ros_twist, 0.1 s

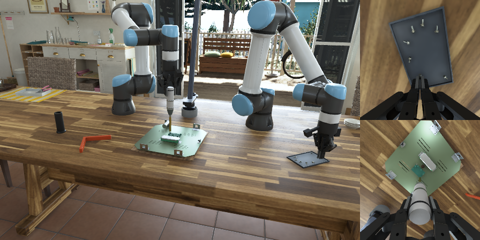R 332 -22 1001, 1 -1 -100, 68 -73 1, 35. L 389 672 797, 0 0 -100, -92 -38 0, 2. Camera 1522 347 1338, -90 -24 -37, -26 96 1

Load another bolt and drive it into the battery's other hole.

right_twist: {linear: {x: 0.000, y: 0.000, z: -0.010}, angular: {x: 0.00, y: 0.00, z: 0.00}}
right_gripper: {position: 0.023}
left_twist: {linear: {x: 0.000, y: 0.000, z: 0.000}, angular: {x: 0.00, y: 0.00, z: 0.00}}
left_gripper: {position: 0.000}
